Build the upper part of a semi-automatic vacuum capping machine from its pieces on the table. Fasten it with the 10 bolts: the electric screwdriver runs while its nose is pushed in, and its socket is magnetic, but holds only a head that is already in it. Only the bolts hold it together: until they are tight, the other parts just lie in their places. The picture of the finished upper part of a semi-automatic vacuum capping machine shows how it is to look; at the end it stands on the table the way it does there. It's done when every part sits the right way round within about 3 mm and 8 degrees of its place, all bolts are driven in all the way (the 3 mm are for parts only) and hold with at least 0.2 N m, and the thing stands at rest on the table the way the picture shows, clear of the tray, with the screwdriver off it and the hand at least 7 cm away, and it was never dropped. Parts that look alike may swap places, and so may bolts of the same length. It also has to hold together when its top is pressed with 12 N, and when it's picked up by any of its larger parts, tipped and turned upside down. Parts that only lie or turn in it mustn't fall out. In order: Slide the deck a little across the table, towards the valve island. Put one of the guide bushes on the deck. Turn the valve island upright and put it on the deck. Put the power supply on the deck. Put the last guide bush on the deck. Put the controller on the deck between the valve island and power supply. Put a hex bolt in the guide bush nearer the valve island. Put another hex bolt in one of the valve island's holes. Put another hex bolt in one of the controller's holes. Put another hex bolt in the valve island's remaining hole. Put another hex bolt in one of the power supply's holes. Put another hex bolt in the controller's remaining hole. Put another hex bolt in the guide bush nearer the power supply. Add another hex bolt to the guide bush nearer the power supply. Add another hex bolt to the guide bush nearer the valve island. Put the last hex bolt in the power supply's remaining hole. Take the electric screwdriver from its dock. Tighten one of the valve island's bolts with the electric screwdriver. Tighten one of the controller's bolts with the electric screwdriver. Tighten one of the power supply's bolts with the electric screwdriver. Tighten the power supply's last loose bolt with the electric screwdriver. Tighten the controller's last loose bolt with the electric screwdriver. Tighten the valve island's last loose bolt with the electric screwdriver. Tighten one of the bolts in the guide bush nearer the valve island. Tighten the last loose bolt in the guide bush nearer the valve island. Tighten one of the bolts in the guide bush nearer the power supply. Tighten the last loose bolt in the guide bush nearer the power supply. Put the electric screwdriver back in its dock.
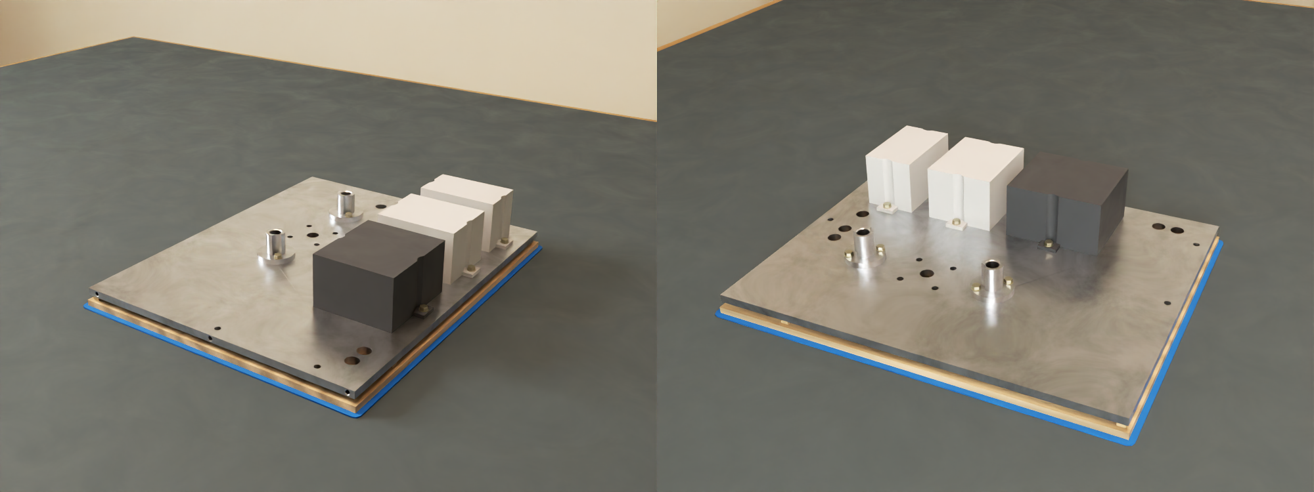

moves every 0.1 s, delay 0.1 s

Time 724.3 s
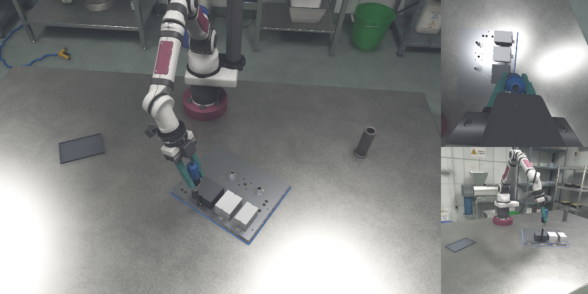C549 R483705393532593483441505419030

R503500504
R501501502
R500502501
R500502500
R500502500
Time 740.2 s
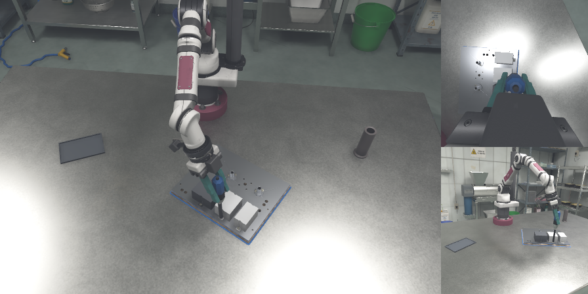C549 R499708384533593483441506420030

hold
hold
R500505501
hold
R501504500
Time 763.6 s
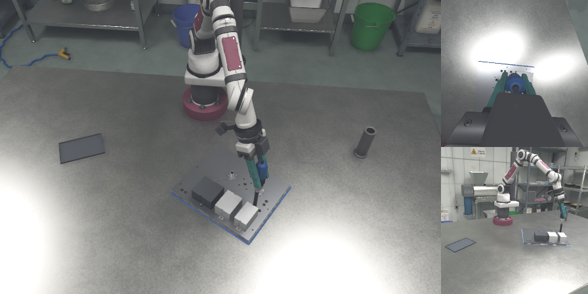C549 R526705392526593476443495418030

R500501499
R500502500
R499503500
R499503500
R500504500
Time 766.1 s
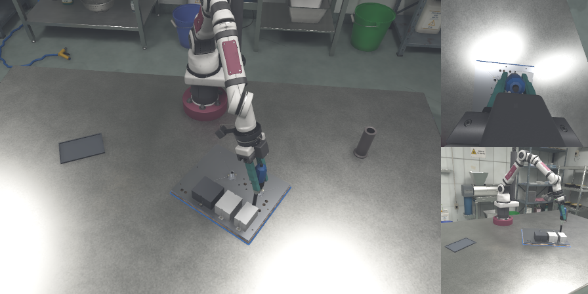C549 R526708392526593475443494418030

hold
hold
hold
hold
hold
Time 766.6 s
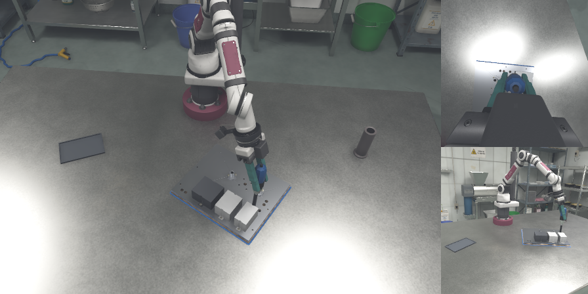C549 R526708392526593475443494418030

hold
hold
hold
hold
hold
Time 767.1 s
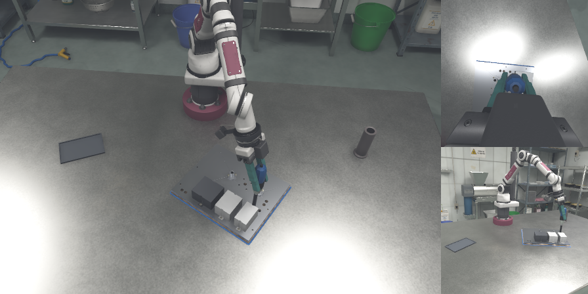C549 R526708392526593475443494418030

R500505501
hold
hold
hold
hold
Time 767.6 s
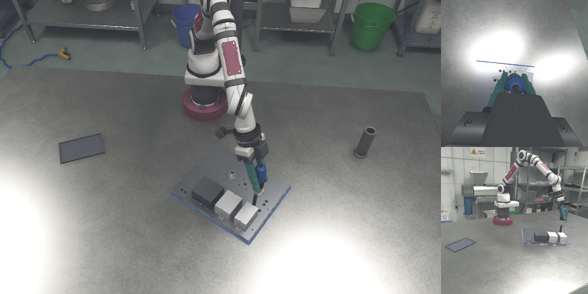C549 R526708392526593475443494418030

R500505501
hold
hold
R500504501
hold
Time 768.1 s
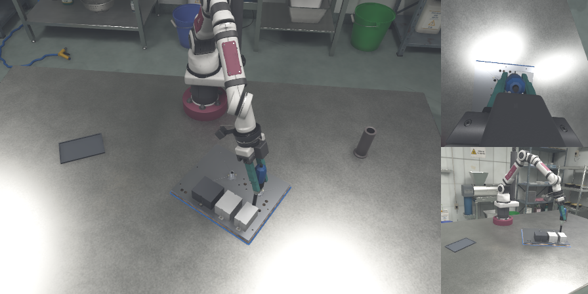C549 R526708392526593475443494418030

hold
hold
hold
R500504501
hold
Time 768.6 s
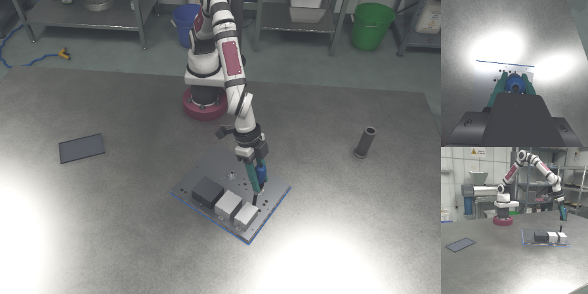C549 R526708392526593475443494418030

hold
hold
hold
hold
hold
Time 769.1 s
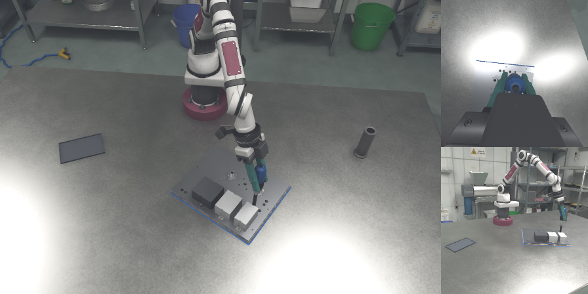C549 R526708392526593475443494418030

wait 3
R500502500
R500500500
R500496500
R500493501
R500490504
R498489508
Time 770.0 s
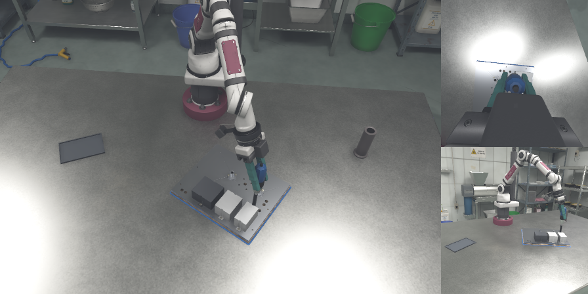C549 R526706392526593475443494418030

R492492514
R485496519
R481499520
R479502519500500500500
R483503513
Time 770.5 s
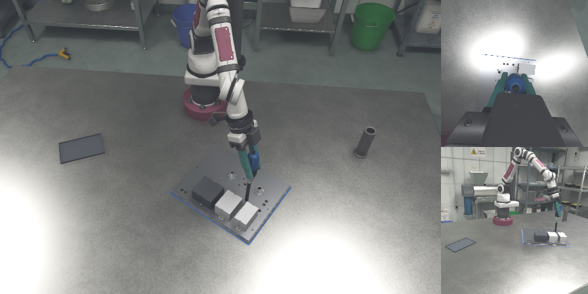C549 R519704401526593475443494418030

R489502507
hold
hold
hold
hold
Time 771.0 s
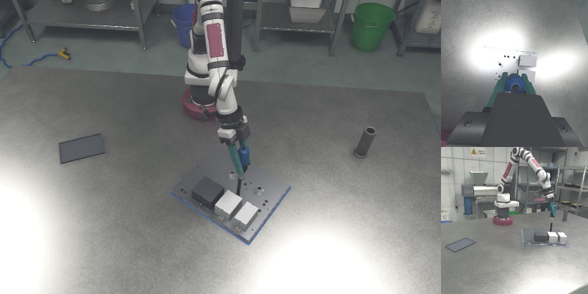C549 R515705404526593475443494418030

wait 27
R499499500
R498500499
R497500497
R496499496500500499500
R496499497
R497500497
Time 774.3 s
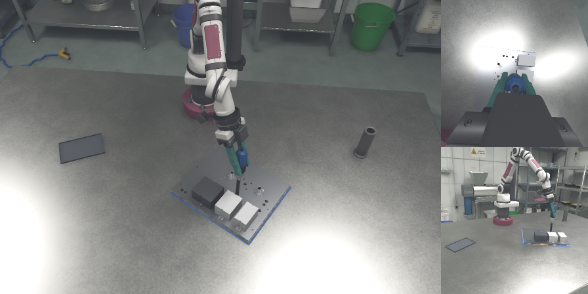C549 R513705402527593475443495418030

R497500497
R498501498
R499502499
R499502500
R499502501
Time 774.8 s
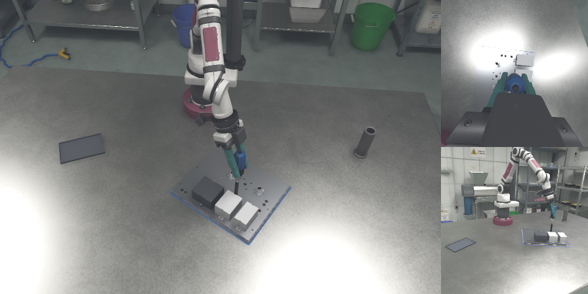C549 R512706402527593475443495418030

R500502501
R500503501
R500504500
R500505500
R500505500
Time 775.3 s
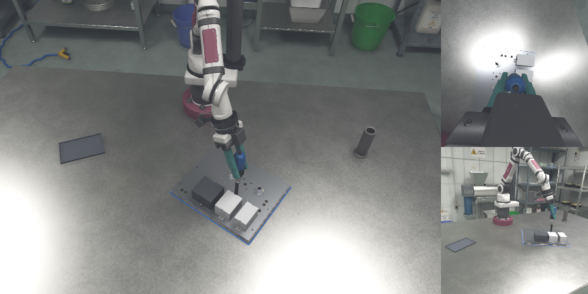C549 R513707402527593475443495418030

R500506500
hold
hold
hold
R500505501
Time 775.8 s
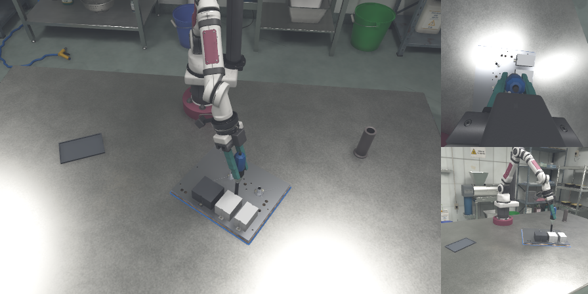C549 R513708401527593475443495418030

hold
hold
hold
hold
hold
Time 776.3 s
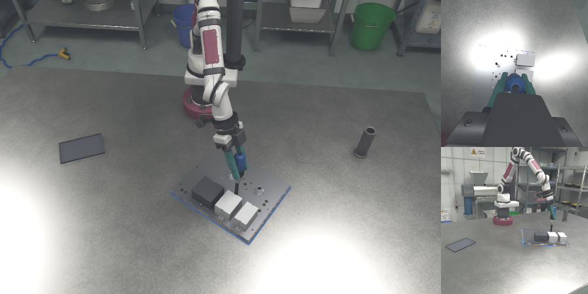C549 R513708402527593474443494418030

hold
hold
hold
hold
hold
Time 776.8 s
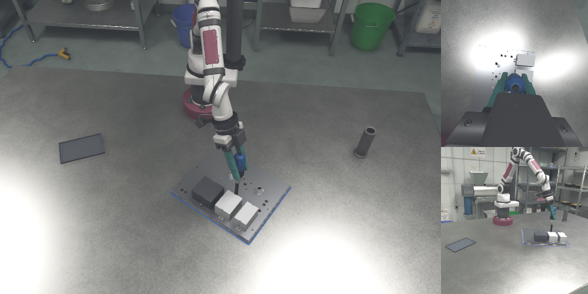C549 R513708402527593474443494418030

hold
hold
R500505501
hold
hold
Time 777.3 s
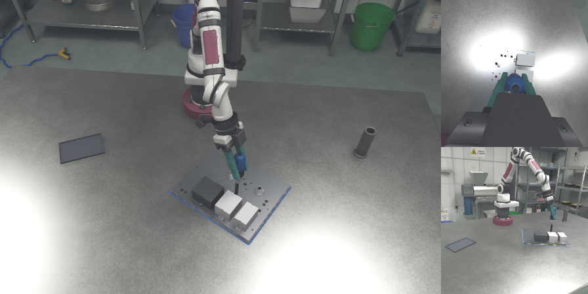C549 R513708402527593474443494418030

hold
hold
hold
hold
R500504500
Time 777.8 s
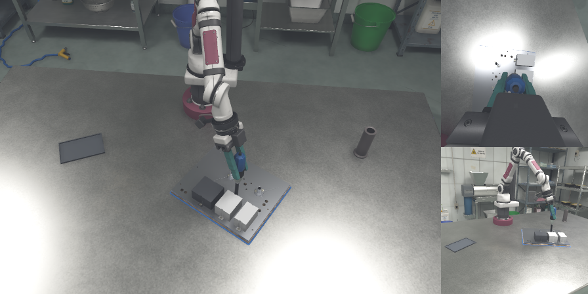C549 R513708402527593474443494418030

hold
hold
hold
R500504501
hold
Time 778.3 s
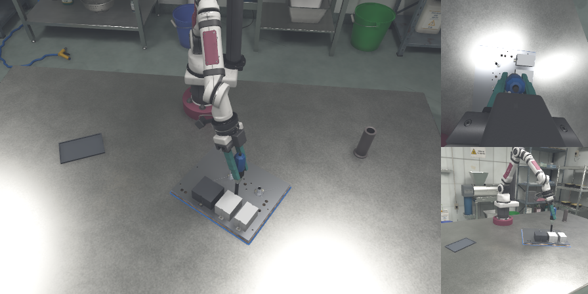C549 R513708402527593475443494418030

hold
hold
hold
hold
R500504500
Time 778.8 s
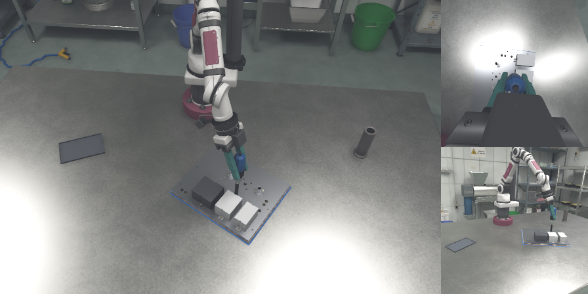C549 R513708402527593474443494418030

hold
hold
R499504501
hold
R500504501
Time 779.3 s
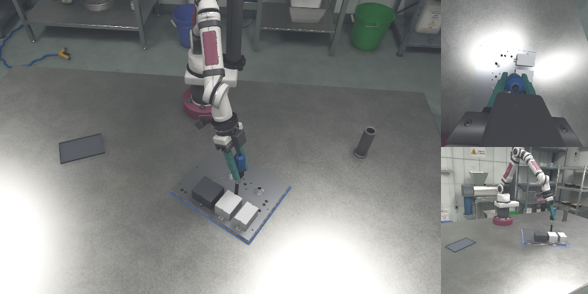C549 R512708402528593474442495418030

hold
hold
hold
hold
hold
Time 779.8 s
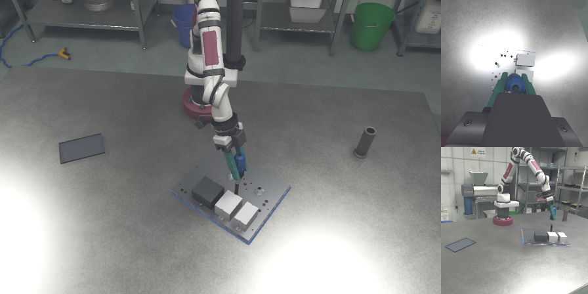C549 R513708402527593474443494418030

hold
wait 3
R500503500
R500502500
R500500501
R500496501
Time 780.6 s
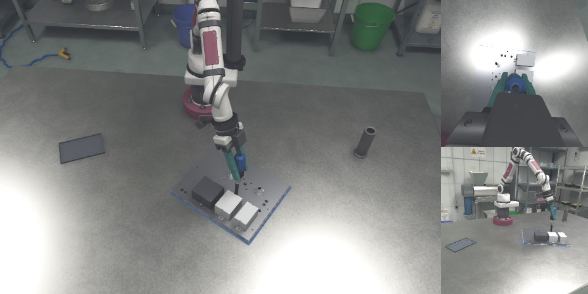C549 R513708401527593475443495418030

R501493501
R501490502
R499489505
R495491510
R488494514
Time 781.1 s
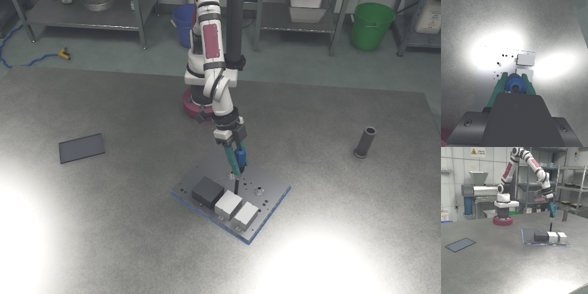C549 R512704404527593475442494418030

R481498519
R478500522
R477502520
R480503516
R487502510
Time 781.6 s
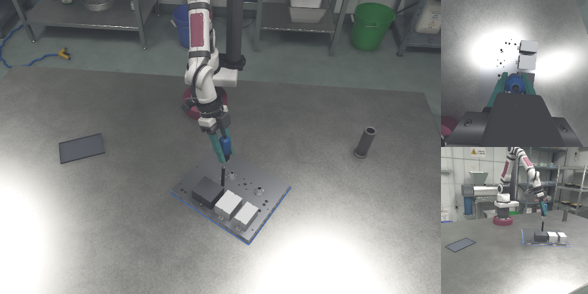C549 R501704414527593475442495418030

R493501505
R497501501
R499500500
hold
hold
hold
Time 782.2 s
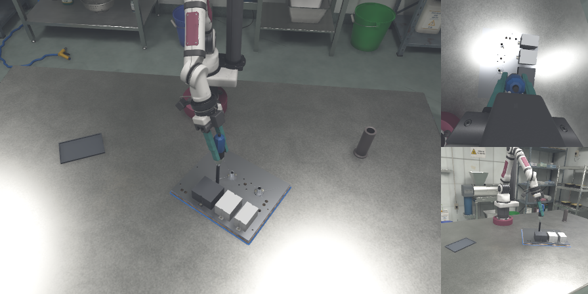C549 R499704415527593475443495418030

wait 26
R499500499
R499500497
R498500496
R497500496
R496499496500500499500
R497499496
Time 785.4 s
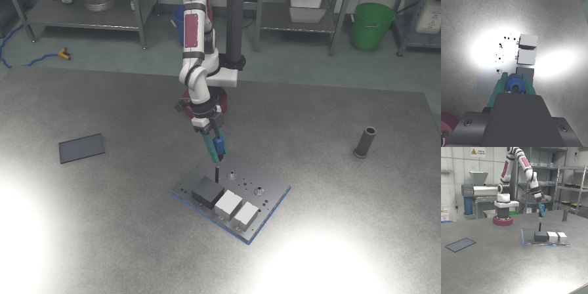C549 R498705413527593475443495418030

R498500497
R498501498
R499502499
R499503499
R499502499
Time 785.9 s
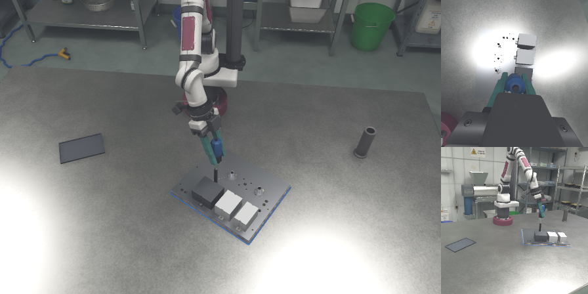C549 R497706412528593476443496418030

R499502499
R500504500
R500504500
R500505500
R500505500
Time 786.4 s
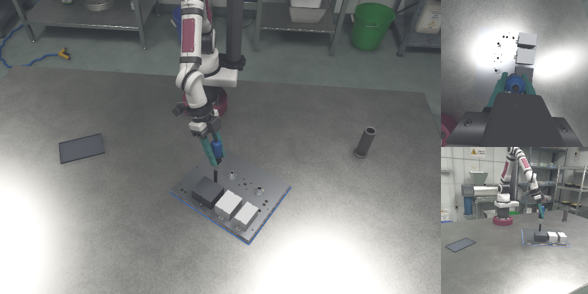C549 R497707412528593476442496418030

R500505500
hold
hold
hold
hold
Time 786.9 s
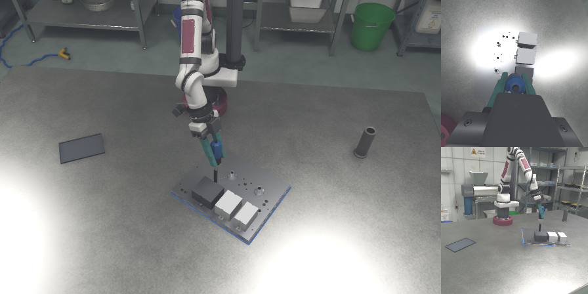C549 R497708412528593476442496418030

R500505500
hold
hold
hold
hold
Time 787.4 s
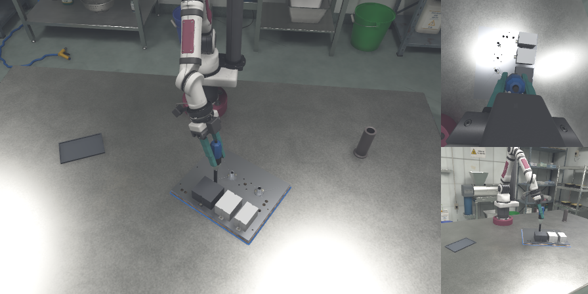C549 R497708412528593476442496418030

R500504500
hold
hold
hold
hold
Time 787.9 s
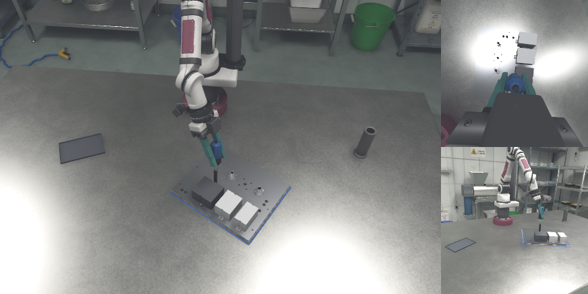C549 R497708412528593476442496418030

R500504500
hold
R500504499
hold
hold
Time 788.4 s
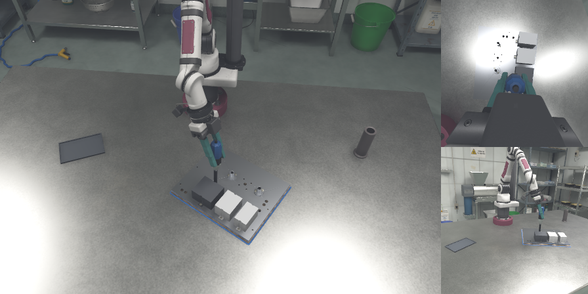C549 R497708412528593476442496418030

R500504500
hold
R500504500
hold
hold
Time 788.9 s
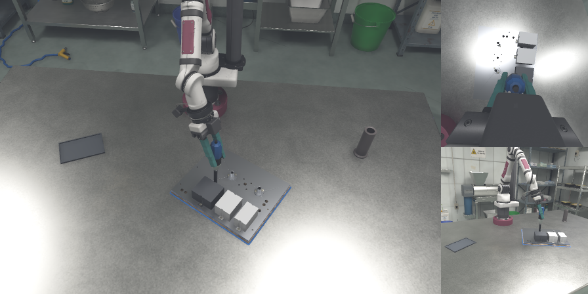C549 R497708412528593476442496418030

R500504500
hold
hold
hold
R500504500
